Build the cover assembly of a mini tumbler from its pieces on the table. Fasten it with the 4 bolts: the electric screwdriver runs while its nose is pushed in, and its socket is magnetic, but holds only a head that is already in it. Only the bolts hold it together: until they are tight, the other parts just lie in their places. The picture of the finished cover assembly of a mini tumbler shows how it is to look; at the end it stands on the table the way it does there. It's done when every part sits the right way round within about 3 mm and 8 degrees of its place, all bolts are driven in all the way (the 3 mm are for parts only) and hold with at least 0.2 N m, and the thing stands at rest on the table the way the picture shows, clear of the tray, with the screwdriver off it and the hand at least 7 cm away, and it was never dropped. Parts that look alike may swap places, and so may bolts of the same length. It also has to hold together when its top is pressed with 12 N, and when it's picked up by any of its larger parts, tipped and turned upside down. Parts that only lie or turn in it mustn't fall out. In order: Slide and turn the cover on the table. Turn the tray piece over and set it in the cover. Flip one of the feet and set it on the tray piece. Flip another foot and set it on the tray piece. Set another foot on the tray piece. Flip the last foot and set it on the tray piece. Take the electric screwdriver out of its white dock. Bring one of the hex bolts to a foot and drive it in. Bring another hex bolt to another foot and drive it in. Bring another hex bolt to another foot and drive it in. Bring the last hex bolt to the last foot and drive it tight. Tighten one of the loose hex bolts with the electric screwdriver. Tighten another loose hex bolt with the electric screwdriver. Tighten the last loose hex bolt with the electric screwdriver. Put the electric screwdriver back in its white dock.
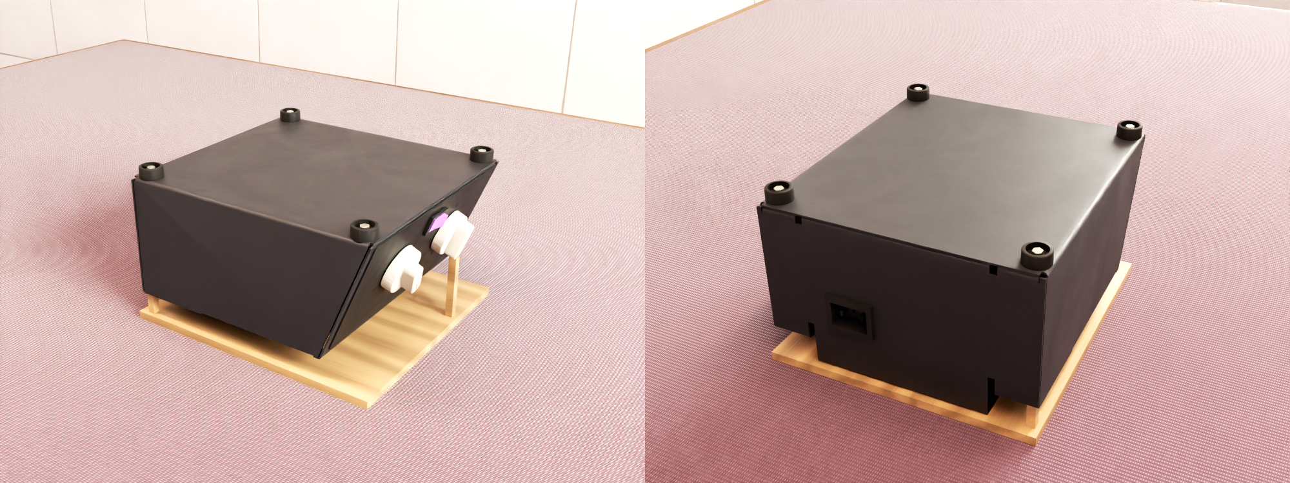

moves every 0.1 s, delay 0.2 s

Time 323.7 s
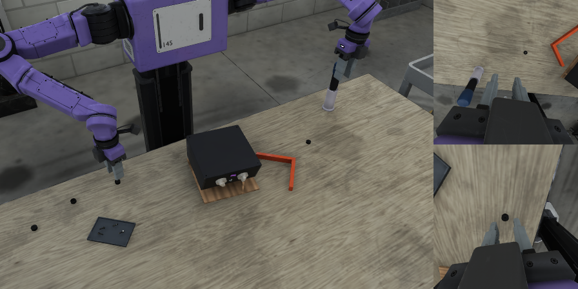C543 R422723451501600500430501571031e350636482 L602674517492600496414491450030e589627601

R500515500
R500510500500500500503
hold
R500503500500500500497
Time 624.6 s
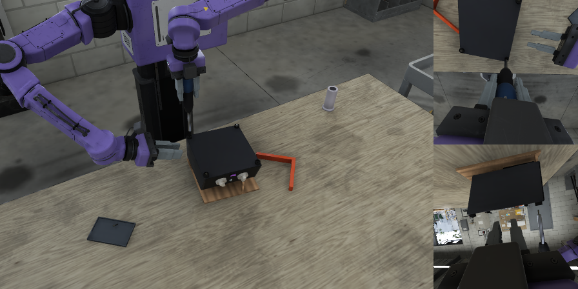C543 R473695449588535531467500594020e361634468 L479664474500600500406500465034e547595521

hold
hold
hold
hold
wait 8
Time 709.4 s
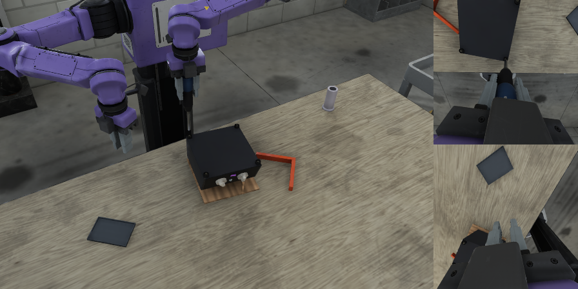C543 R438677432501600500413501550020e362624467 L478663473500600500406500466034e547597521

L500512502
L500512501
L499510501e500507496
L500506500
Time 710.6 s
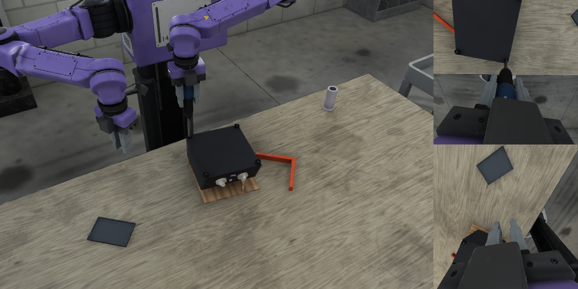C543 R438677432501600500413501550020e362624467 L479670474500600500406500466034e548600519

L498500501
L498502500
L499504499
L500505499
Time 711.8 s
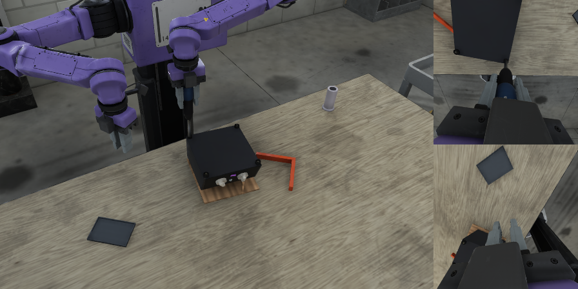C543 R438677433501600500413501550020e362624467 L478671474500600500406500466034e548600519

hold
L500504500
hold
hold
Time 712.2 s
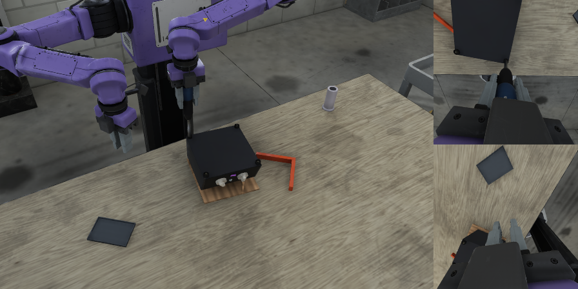C543 R438677432501600500413501550020e362624467 L478672474500600500406500466034e547600519

L500504499
hold
L500504500
L500504500500501500500
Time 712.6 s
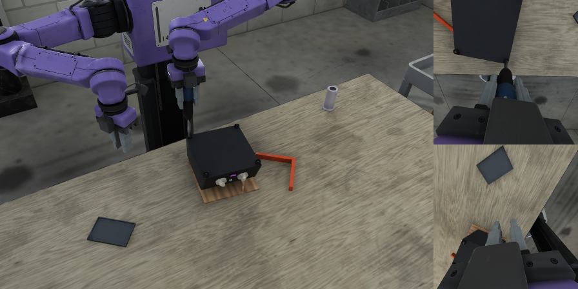C543 R438676433501600500413501550020e362624467 L478672474500600500406500465034e547600519

hold
hold
hold
hold
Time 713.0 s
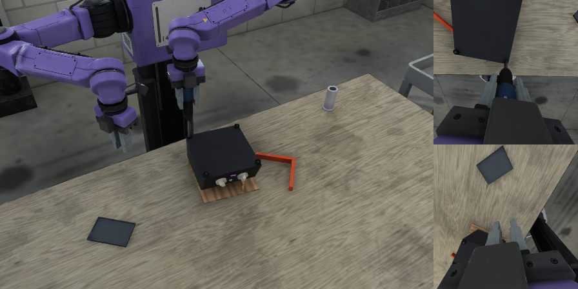C543 R438676433501600500413501550020e362624467 L478672474500600500406500466034e547600519

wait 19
L501503500
L501502500
L501498500
L500495500
L501489499e501498501
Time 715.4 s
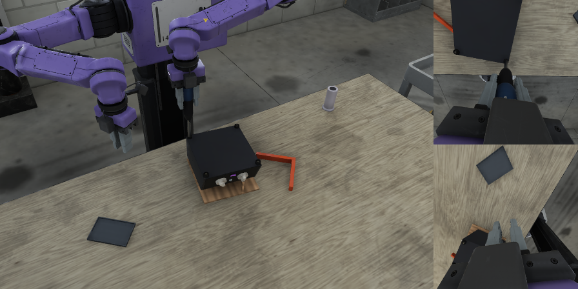C543 R438676433501600500413501550020e362624467 L478672474500600500406500466034e547600519

L502484496
L505479487
L509480477
L513486462e491506494
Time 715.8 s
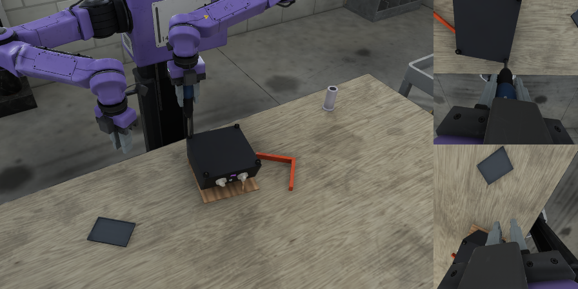C543 R438677432501600500413501550020e362624467 L479668473500600501406500466034e548599519

L517491448
L520496439e481520485
L522496434
L521497439
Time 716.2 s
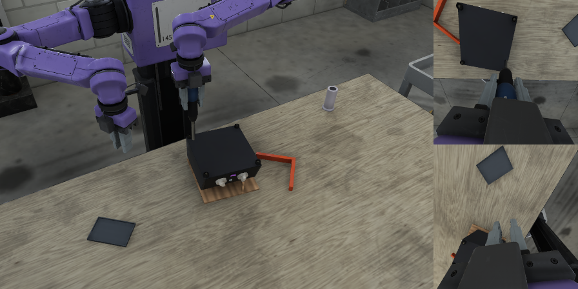C543 R438677432501600500413501550020e362624467 L483664460500600501406500466034e545600518

L519497446
L515498459
L510499470
L506499483
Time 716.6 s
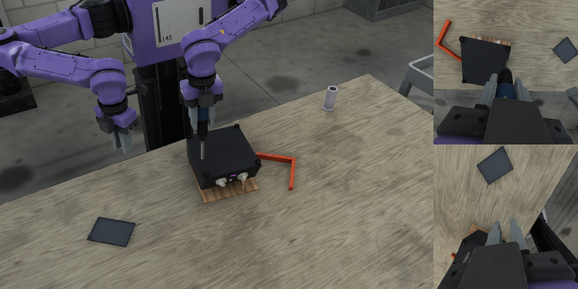C543 R438677432501600500413501550020e362624467 L491663439500600501406500466034e534607512

hold
hold
L500499500
hold
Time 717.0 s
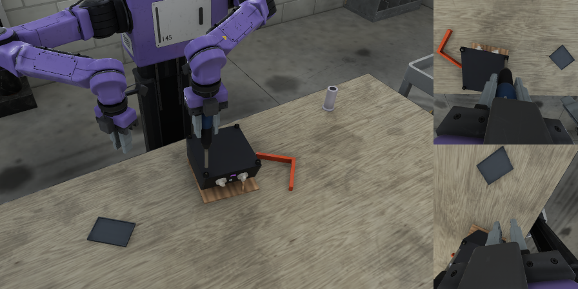C543 R438677432501600500413501550020e362624467 L493663433500600501406500466034e527610510

hold
hold
hold
L500499501
hold
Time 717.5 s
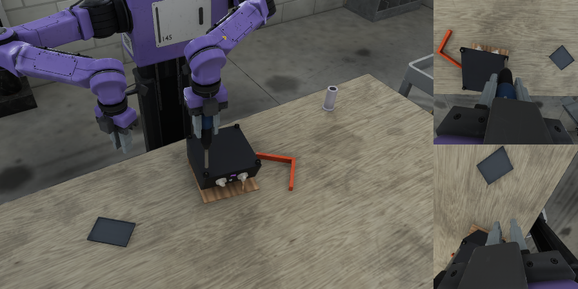C543 R438677432501600500413501550020e362624467 L493663433500600500406500466034e527610510

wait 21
L500503501e502505499
L499507501
L499513501
L499515501
L499513501
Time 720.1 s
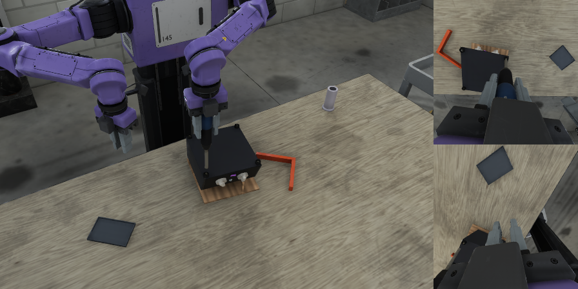C543 R438677432501600500413501550020e362624467 L493664433500600500406500466034e527612510

L499509501
L500504500
L500503500
L501501500
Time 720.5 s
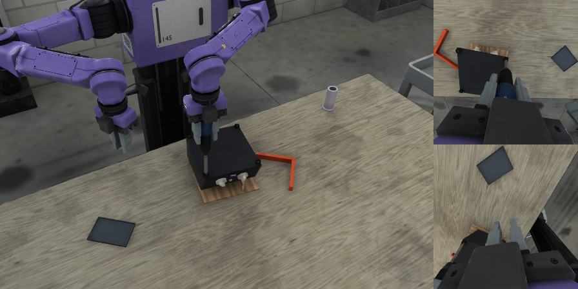C543 R438677432501600500413501550020e362624467 L492669433500600500406500466034e528614509

hold
L500499502
hold
L499499501
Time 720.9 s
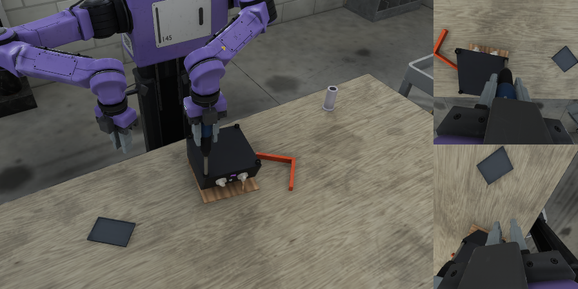C543 R438677432501600500413501550020e362624467 L493670433500600500406500466034e528614509

L499500500
L498501500
L499504499
L500506499
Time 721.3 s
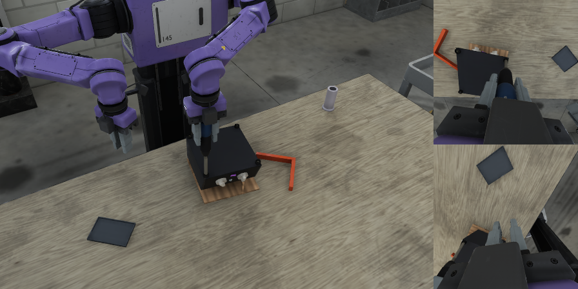C543 R438677432501600500413501550020e362624467 L492670433500600500406500466034e528614509

L501508499
hold
hold
L502505499
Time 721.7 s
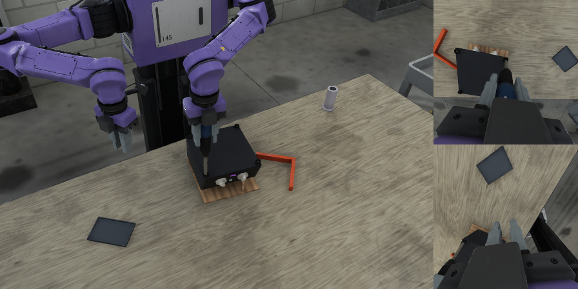C543 R438676433501600500413501550020e362624467 L492670433500600501406500466034e527614509

L501505499
L500505499
L498506500
hold
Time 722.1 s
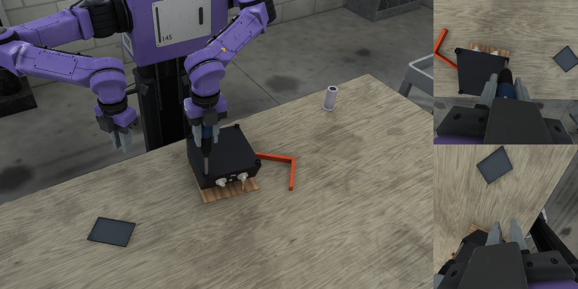C543 R438676433501600500413501550020e362624467 L493671433500600500406500466034e528614509

hold
hold
L499507498
hold
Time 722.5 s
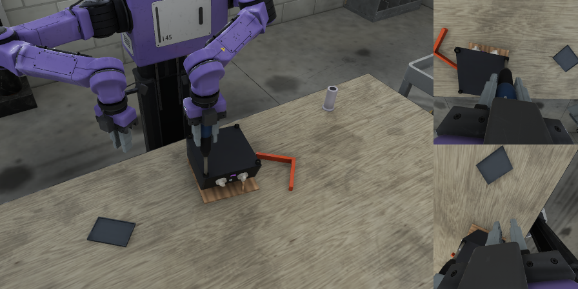C543 R438676433501600500413501550020e362624467 L493671434501600501406501466034e527614509

hold
L501508498
hold
hold
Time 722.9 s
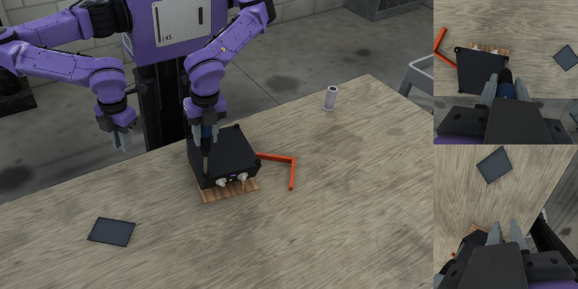C543 R438676433501600500413501550020e362624467 L492671434500600501406501466034e527615509

hold
L502509497
hold
hold
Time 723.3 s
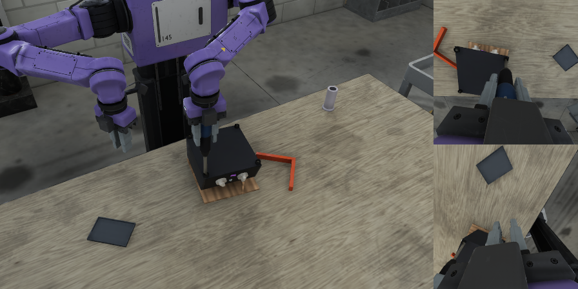C543 R438676433501600500413501550020e362624467 L492671434500600502406501466034e527615509

hold
hold
hold
hold
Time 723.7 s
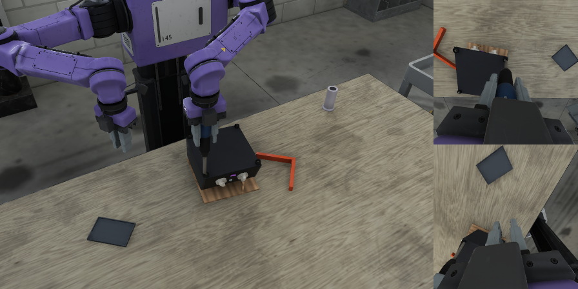C543 R438676433501600500413501550020e362624467 L492671434500600501406500466034e527615509

L498509500
hold
hold
hold
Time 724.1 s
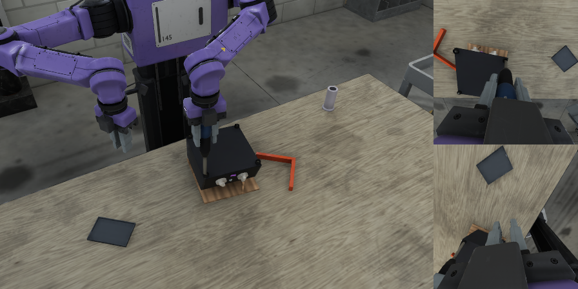C543 R438676433501600500413501550020e362624467 L492671433499600501406500466034e528615509

hold
hold
hold
hold
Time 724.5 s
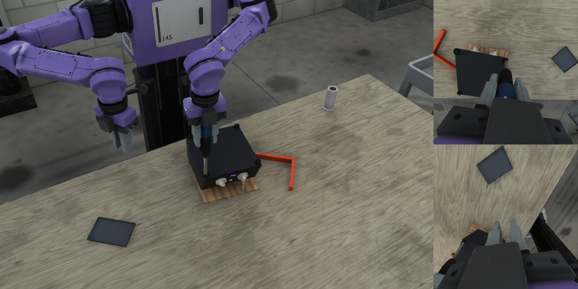C543 R438676433501600500413501550020e362624467 L492671433499600500406499466034e528614509

hold
hold
hold
hold
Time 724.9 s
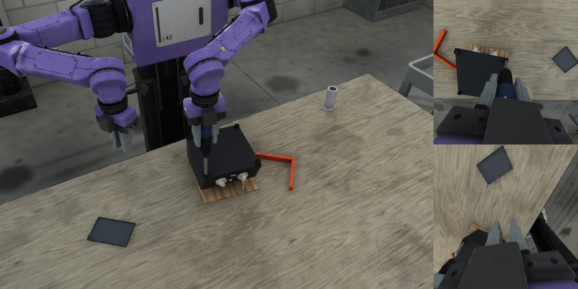C543 R438676433501600500413501550020e362624467 L492671433500600500406500466034e528614509

hold
hold
hold
hold
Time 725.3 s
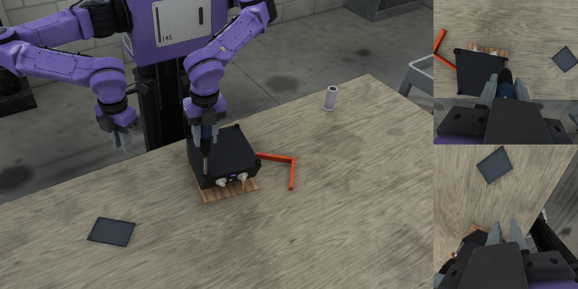C543 R438676433501600500413501550020e362624467 L492671433500600500406500466034e528614509

hold
hold
hold
hold
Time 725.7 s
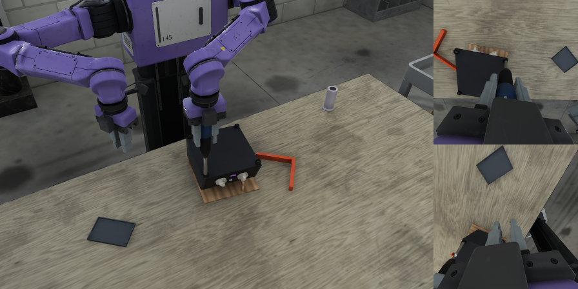C543 R438676433501600500413501550020e362624467 L492671433500600500406500466034e528614509

hold
hold
hold
hold
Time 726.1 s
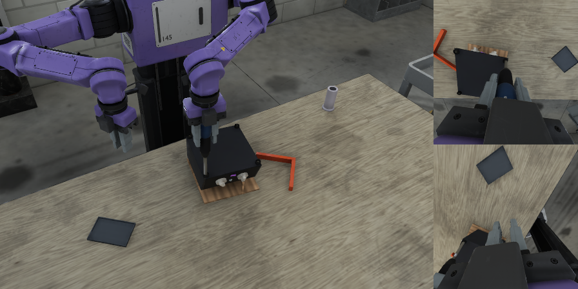C543 R438676433501600500413501550020e362624467 L492671433499600500406500466034e528614509

hold
hold
hold
hold
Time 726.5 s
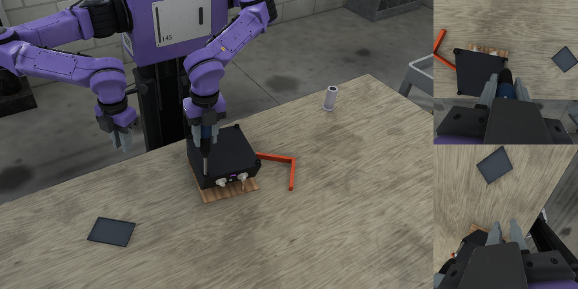C543 R438676433501600500413501550020e362624467 L492671433499600500406500466034e528614509

hold
hold
hold
hold
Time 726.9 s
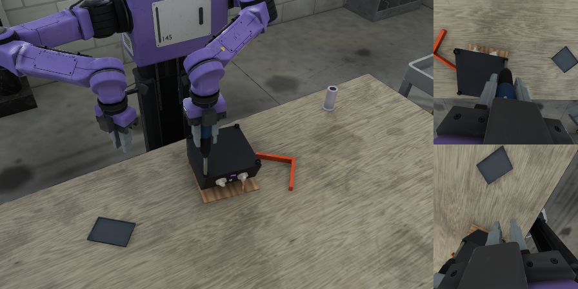C543 R438676433501600500413501550020e362624467 L492671433499600500406499466034e528614509

hold
hold
hold
hold
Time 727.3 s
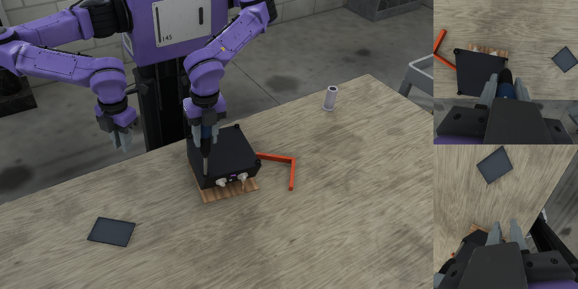C543 R438676433501600500413501550020e362624467 L492671433500600500406500466034e528614509

hold
hold
hold
hold
